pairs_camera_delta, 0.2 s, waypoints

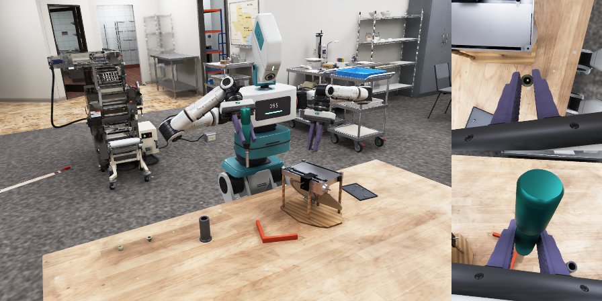R 82 -42 1287, 26 84 -48, -96 15 -26, 30. L 384 -10 1557, -20 98 6, -75 -19 63, 19. Base. Camera 768, -5 -94 -34

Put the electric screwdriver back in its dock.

R: position x=-46 y=+22 z=-18 rotation rx=+0.9 ry=+11.1 rz=+4.5 grip=-30 | L: position x=-24 y=-5 z=-17 rotation rx=-0.5 ry=-1.5 rz=-0.3 grip=-19 | base forward=+0 left=+0 turn_left=+0.0
